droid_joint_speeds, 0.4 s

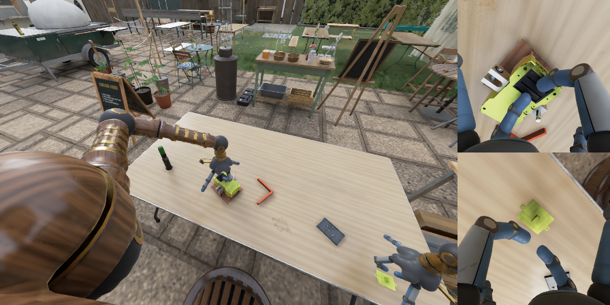R joints 90 84 -123 109 72 -62 -60, 458 -567 813, 0 0 -100, 8 100 0, 22, tips 0 -21 163, 147 0 157, 0 21 163, -146 0 157. L joints 53 85 -119 106 77 -64 -56, 609 286 842, -1 0 -100, 40 92 0, 21, tips 0 21 162, 144 0 159, 0 -20 163, -145 0 159. Torso joints 394. Base. Head 23 46. Camera 110 30 1640, 64 27 -72, 38 -92 0

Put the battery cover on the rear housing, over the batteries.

[0.00, 0.00, 0.00, 0.00, 0.00, 0.00, 0.00, 0.88, 0.000, 0.000, 0.000, 0.000, 0.000, 0.000, 0.000, 0.000, 0.000, 0.000, 0.000, 0.000, 0.03, 0.06, 0.07, 0.07, 0.06, -0.05, 0.00, 0.81, 0.000, 0.021, 0.000, 0.000, 0.000, 0.000, 0.000, -0.020, 0.000, 0.000, 0.000, 0.000, 0.000, 0.000, 0.000, 0.000, 0.00, 0.00]
